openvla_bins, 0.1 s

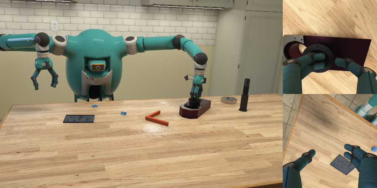R -497 -44 1430, -3 96 28, 69 -18 70, 74, tips 0 -46 146, 12 45 147, -12 44 147. L 317 31 1586, -5 96 26, 51 -20 83, 21, tips 0 19 129, 12 -18 130, -12 -19 131. Base. Camera 527, 4 -96 -28

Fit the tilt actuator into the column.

128 128 128 128 128 128 151 128 128 128 128 128 128 128 128 128 128 128 128 128 128 128 28 128 126 128 128 130 128 128 130 128 128 128 128
